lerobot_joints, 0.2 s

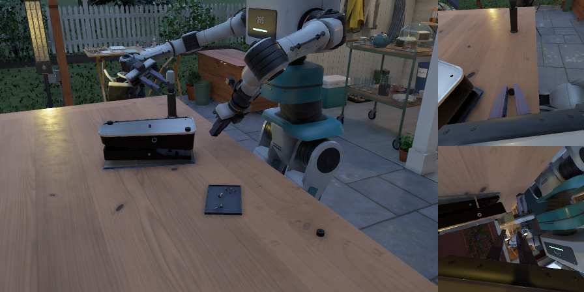R joints 61 48 -71 58 -29 99 -78, 448 -201 958, -35 92 -20, -87 -23 45, 30. L joints 83 29 -127 130 13 -38 69, 294 -45 809, 20 -64 -74, -95 -32 2, 17. Torso joints 360. Base. Camera 754 1157 1282, -34 -86 -38, -93 37 0
{"right_j1.pos": 60.7, "right_j2.pos": 48.3, "right_j3.pos": -70.7, "right_j4.pos": 58.4, "right_j5.pos": -29.0, "right_j6.pos": 99.0, "right_j7.pos": -77.8, "right_grip.pos": 24, "left_j1.pos": 82.6, "left_j2.pos": 28.6, "left_j3.pos": -127.3, "left_j4.pos": 130.5, "left_j5.pos": 12.6, "left_j6.pos": -38.3, "left_j7.pos": 69.3, "left_grip.pos": 13, "t1.pos": 359.8, "forward.pos": 0.0, "left.pos": 0.0, "turn_left.pos": 0.0}

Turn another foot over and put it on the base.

{"right_j1.pos": 60.7, "right_j2.pos": 48.3, "right_j3.pos": -70.7, "right_j4.pos": 58.4, "right_j5.pos": -29.0, "right_j6.pos": 99.0, "right_j7.pos": -77.8, "right_grip.pos": 24, "left_j1.pos": 82.2, "left_j2.pos": 33.2, "left_j3.pos": -126.4, "left_j4.pos": 130.3, "left_j5.pos": 12.6, "left_j6.pos": -32.1, "left_j7.pos": 70.2, "left_grip.pos": 0, "t1.pos": 359.8, "forward.pos": 0.0, "left.pos": -0.1, "turn_left.pos": 0.0}
